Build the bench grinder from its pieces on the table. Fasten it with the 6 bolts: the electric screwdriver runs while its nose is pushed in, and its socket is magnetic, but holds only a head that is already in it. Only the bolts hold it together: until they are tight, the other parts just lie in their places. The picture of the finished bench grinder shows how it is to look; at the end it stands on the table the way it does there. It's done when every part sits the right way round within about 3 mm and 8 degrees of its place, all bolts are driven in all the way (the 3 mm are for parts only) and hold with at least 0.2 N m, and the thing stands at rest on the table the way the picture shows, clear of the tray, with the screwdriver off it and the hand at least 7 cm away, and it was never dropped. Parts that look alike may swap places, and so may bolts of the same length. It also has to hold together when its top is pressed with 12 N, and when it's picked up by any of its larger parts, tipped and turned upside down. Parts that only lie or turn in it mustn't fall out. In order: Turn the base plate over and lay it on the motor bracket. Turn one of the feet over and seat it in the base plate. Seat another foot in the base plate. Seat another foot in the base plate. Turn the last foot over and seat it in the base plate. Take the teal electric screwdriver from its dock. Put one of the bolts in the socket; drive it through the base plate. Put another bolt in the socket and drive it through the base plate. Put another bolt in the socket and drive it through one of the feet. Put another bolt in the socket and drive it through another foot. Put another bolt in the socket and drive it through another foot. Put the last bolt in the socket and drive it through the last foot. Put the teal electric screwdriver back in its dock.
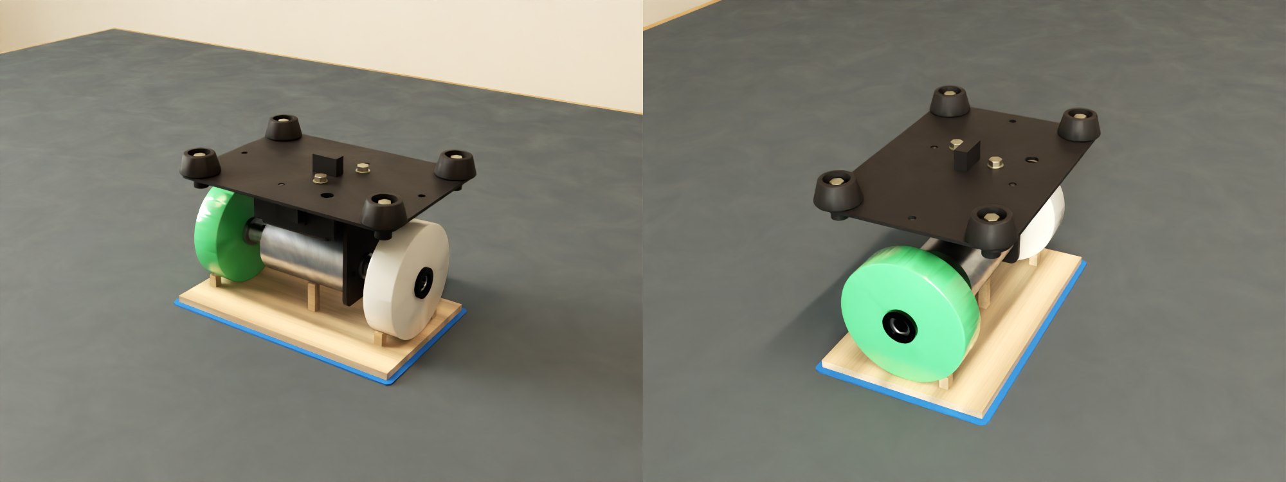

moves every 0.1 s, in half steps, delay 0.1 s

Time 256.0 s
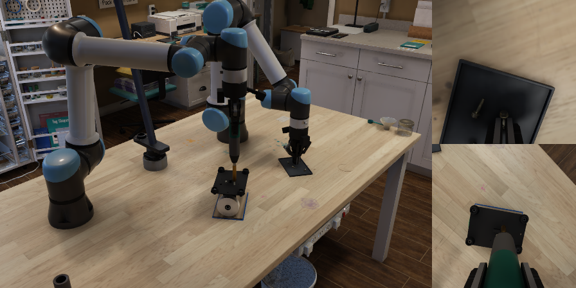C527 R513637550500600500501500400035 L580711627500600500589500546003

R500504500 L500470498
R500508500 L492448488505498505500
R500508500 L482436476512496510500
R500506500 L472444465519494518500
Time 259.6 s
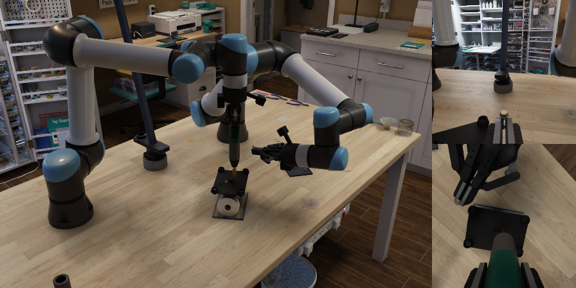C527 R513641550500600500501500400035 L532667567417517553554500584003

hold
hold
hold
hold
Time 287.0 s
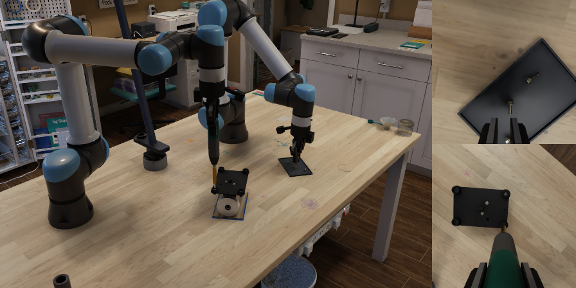C527 R496633539500600500490500400035 L578703616497600501552500586013

L502526502499500496500
hold
L500502498
R500498500
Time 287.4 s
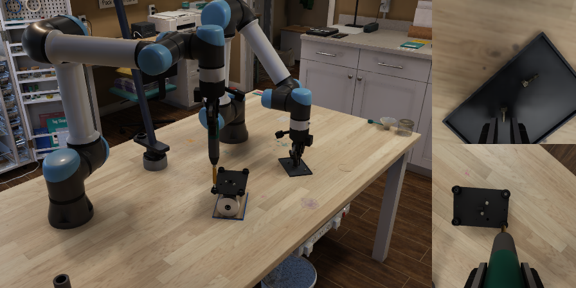C527 R496633539500600500491500400035 L578707617500600500552500586013

hold
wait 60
L500502500500502500500
R500502500 L498506500500506500500
R500506500 L498510500500508500500
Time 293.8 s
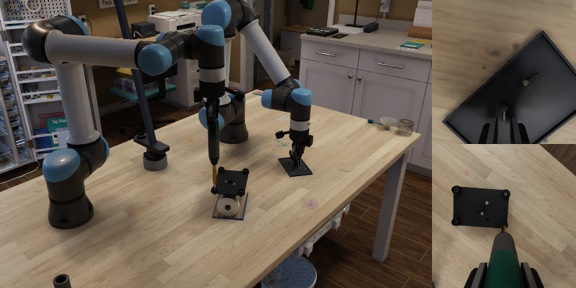C527 R496633539500600500490500400035 L578708617500600500553500585013

R498508502 L498510500500506500500
R498506502 L500510500
L500508500
R500500500 L500506500
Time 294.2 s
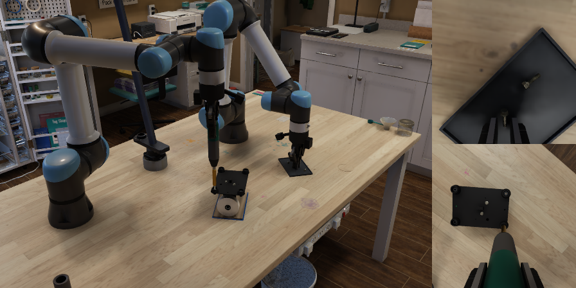C527 R496635539500600500491500400035 L578710617500600500556500583013

R500500500
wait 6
R500498500
hold
hold
hold
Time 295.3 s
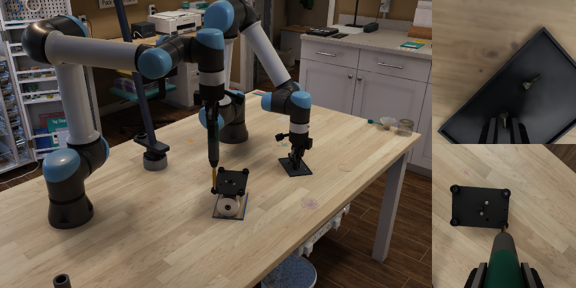C527 R496636539500600500491500400035 L578711617500600500556500583013

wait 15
L500500500500500500487
R500500500
R500502500
R500504500
R500504500
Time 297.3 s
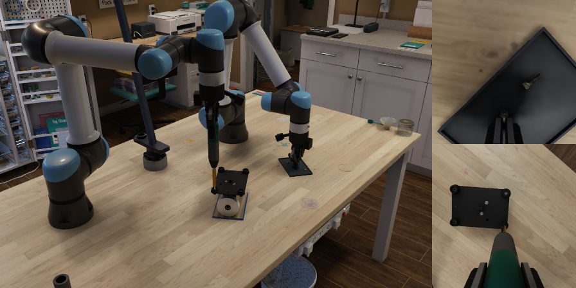C527 R496636539500600500491500400035 L578711617500600500556500583002

R500502500
R500502500
R500502500
R500502500
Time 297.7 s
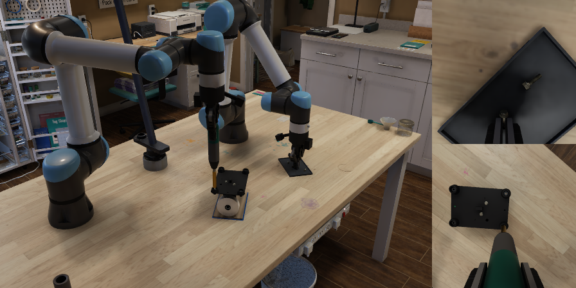C527 R496637539500600500491500400035 L578711617500600500556500583003

hold
hold
hold
hold
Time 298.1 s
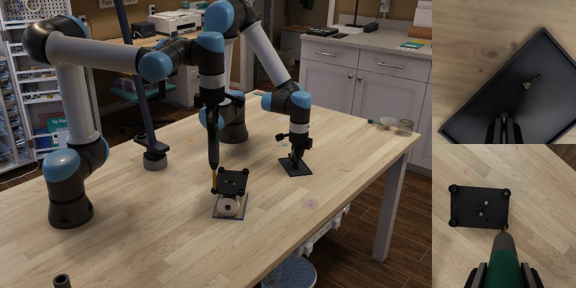C527 R496638539500600500491500400035 L578711617500600500556500583003

hold
hold
hold
hold
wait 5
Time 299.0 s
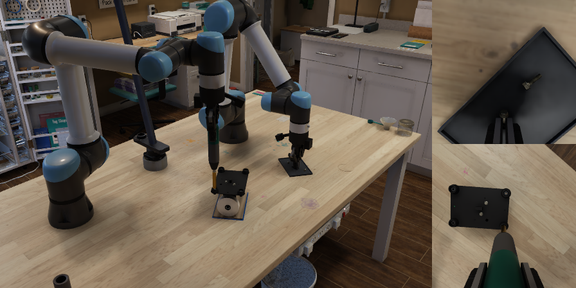C527 R496638539500600500491500400035 L578711617500600500556500583003

hold
hold
hold
hold
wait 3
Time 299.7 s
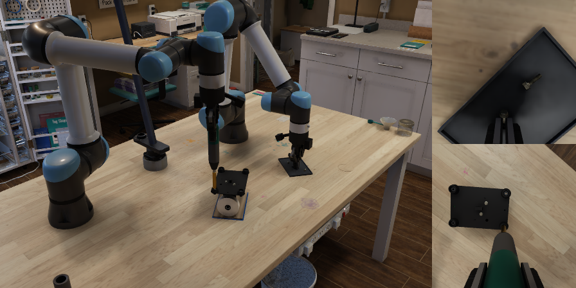C527 R496638539500600500491500400035 L578711617500600500556500583003

hold
hold
hold
hold
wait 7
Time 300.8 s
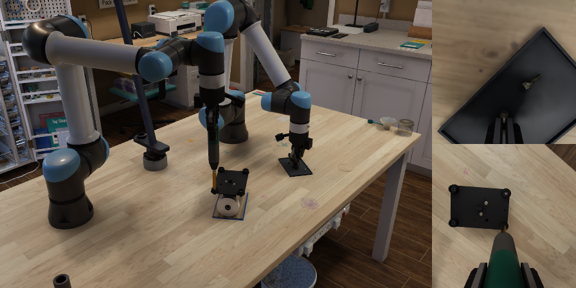C527 R496638539500600500491500400035 L578711617500600500556500583003

hold
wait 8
L500498500
R500502500 L500486500
R500506500 L498470498
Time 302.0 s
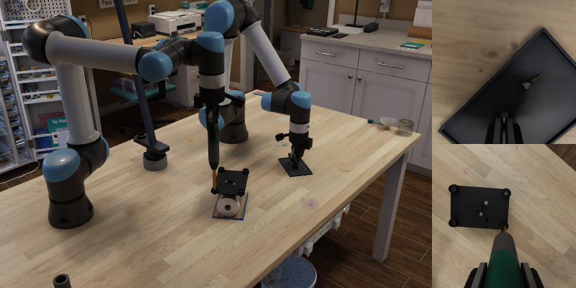C527 R496638539500600500491500400035 L578710617500600500556500583003

R500508500 L492448488503500507500
R500508500 L482436476508498514500
R500508500 L470444460512496522500
R500508500 L461460446515494529500
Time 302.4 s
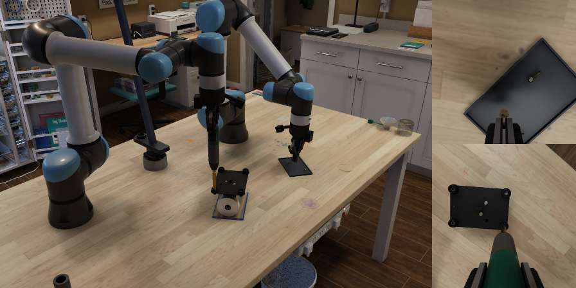C527 R496639539500600500490500400035 L574698612492600504555501584003

L458470442516494533500
L458470440516494533500
R500508500 L458468440514494535500
L456468441514494535500
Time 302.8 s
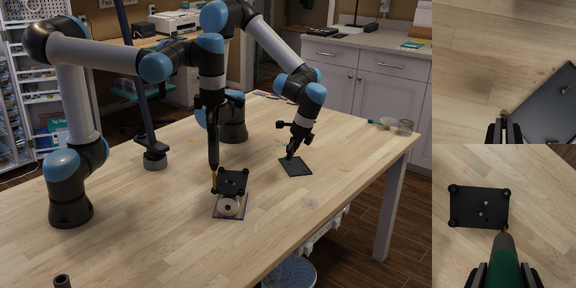C527 R496639539500600500491500400035 L566692601472595514551502586003

L454468439516494535500
L454470439516494535500
R500508500 L456472441516494535500
L456472441516494533500
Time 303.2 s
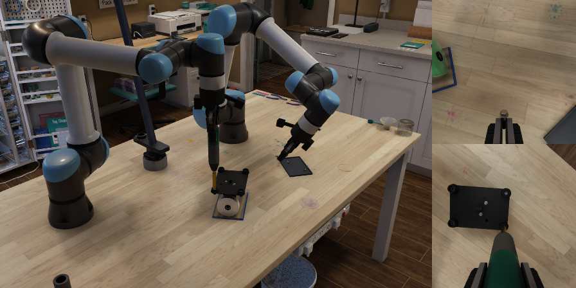C527 R496639540500600500491500400035 L557685588450584522547505588003

L456470439516494533500
L456470439516494535500
R500508500 L456470439518494536500
L456470439518494536500
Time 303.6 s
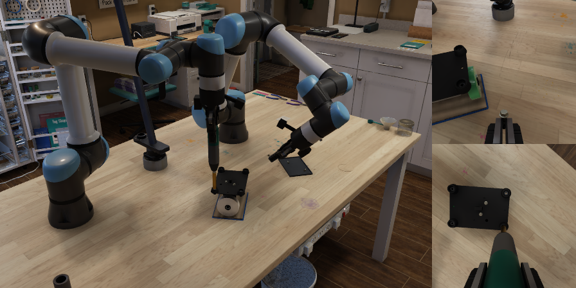C527 R496639540500600500491500400035 L547678575431567529542504591003

L458470440516492535500
L458470440516492535500
R500508500 L458470438516492535500
L456470437516494535500
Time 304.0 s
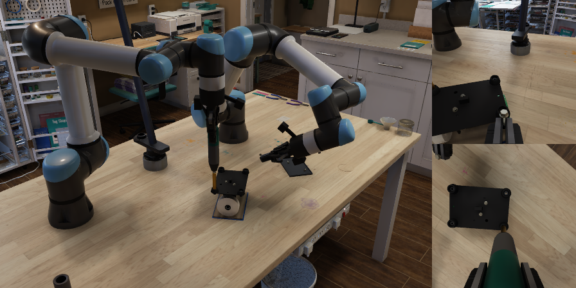C527 R496639540500600500491500400035 L538671562417545532537503593003

L459472444516494533500
L464476451515494529500
R500508500 L474484463510496522500
L484490475507496516500
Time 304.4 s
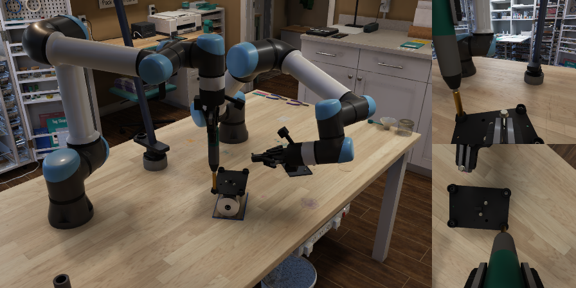C527 R496639540500600500491500400035 L530665551408524533534500594003

L492496486
hold
R500508500
hold
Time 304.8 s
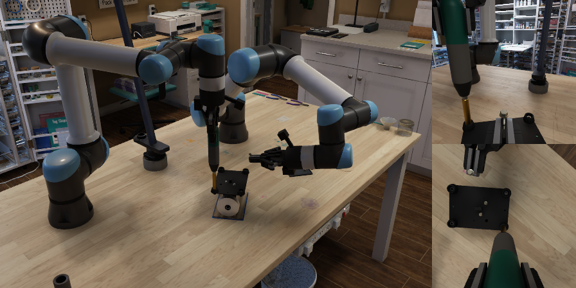C527 R496640540500600500491500400035 L528664549407518532532500595003

hold
R500508500
hold
hold
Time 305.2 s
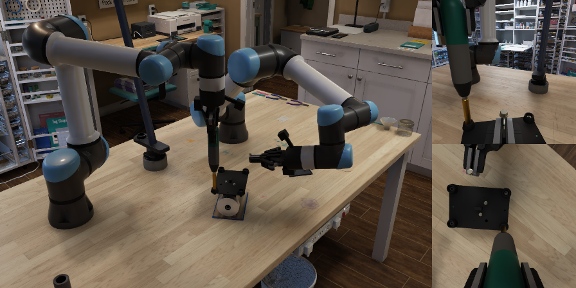C527 R496640539500600500491500400035 L529664549407518532532500595003

hold
hold
hold
hold
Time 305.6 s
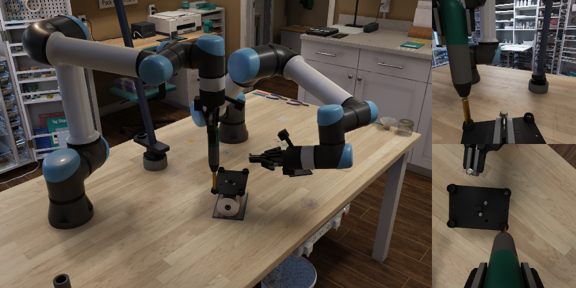C527 R496640539500600500491500400035 L529664549407518532532500595003

hold
hold
hold
hold
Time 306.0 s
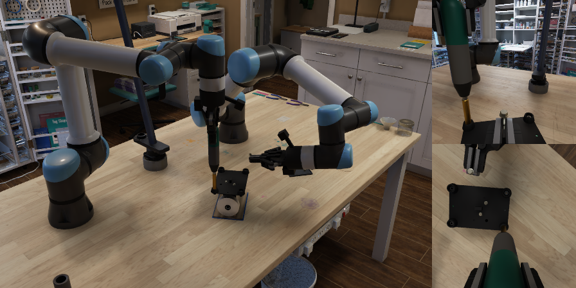C527 R496640540500600500491500400035 L529664549407518532532500595003

hold
hold
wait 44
R500504500
R500494500
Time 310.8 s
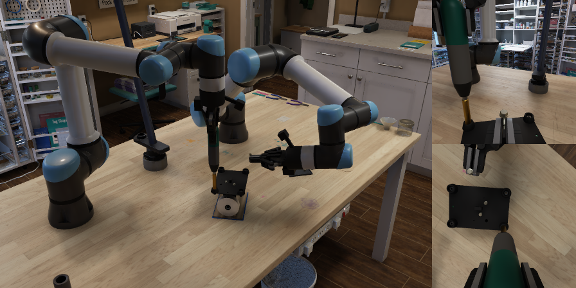C527 R496640540500600500491500400035 L529664549407518532532500595003

R500480500
R504458503
R511434504
R533428510
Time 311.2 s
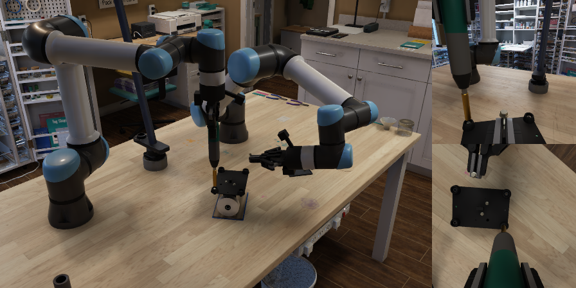C527 R497634540500600500491500400035 L529664549407518532532500595003

R556430516500502500500
R566436520
R569434522500502500500
R567436522
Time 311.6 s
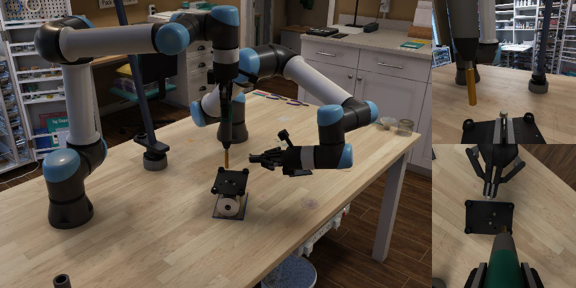C527 R508619543500600499490499401035 L528664549407518532532500595003

R567436522
R562444519502502498500
R554454518
R538474513
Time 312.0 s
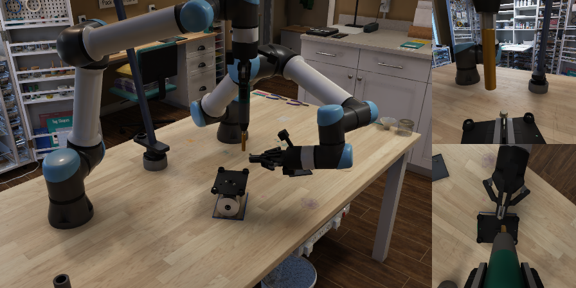C527 R523605549500600500488500401035 L529664549407518532532500595003

R521496506
R508506501
hold
R500498500
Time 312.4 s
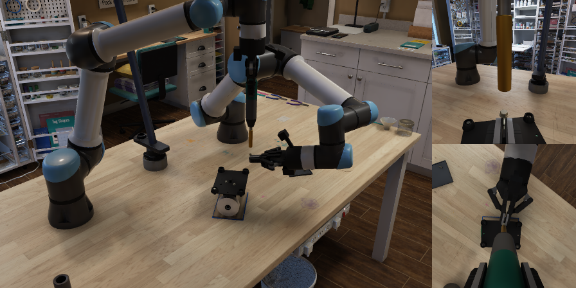C527 R526606549500600500488500401035 L529664549407518532532500595003

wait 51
R500500500
R498508500
R498516500
R498518500
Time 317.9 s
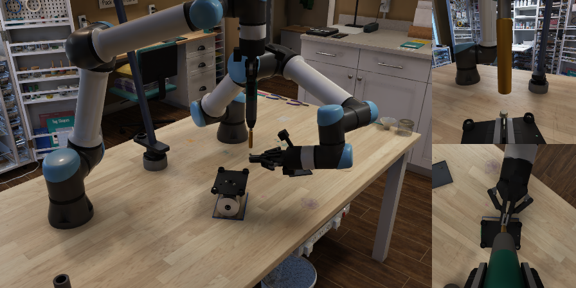C527 R526606549500600500488500401035 L529664549407518532532500595003

R500516500
R500512500
R500510500
R500506500
